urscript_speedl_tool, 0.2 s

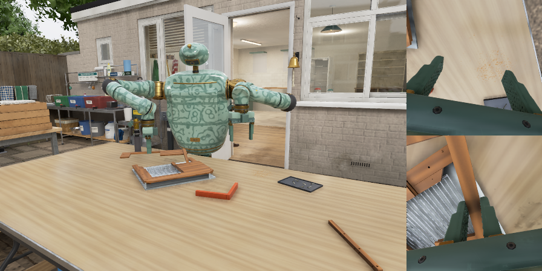R -273 330 1350, 0 100 0, -14 0 99, 19. L 170 261 1276, 0 100 0, 96 0 29, 86. Base. Camera 1182, 0 19 98, 100 2 0

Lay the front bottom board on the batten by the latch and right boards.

speedl(in_tool([-0.138, -0.017, 0.039, -0.01, -0.01, -0.79]), a=5) # right
rq_move(234) # right
speedl(in_tool([0.000, 0.000, 0.000, 0.00, 0.00, 0.00]), a=5) # left
rq_move(56) # left
set_base([0.000, 0.000, 0.00])
